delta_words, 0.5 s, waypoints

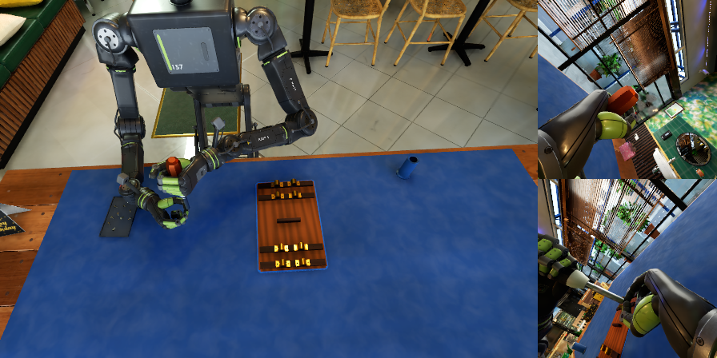R -245 699 338, 99 -7 12, 12 0 -99, 0, tips 18 38 106, 20 51 108, 7 45 64, -10 43 57, -22 41 51. L -296 522 341, -98 -15 -16, -18 14 97, 0, tips 35 -63 103, 20 -37 69, 5 -36 69, -9 -32 64, -21 -30 62. Base. Camera 824, -2 85 53, 100 2 0

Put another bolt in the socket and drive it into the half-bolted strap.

R left 1t500504498i501496498m500499500r500500500l500500500 L near 6 tipaway 1 ccw 5t499498499i501490489m500490489r499488488l499490484 B500500500
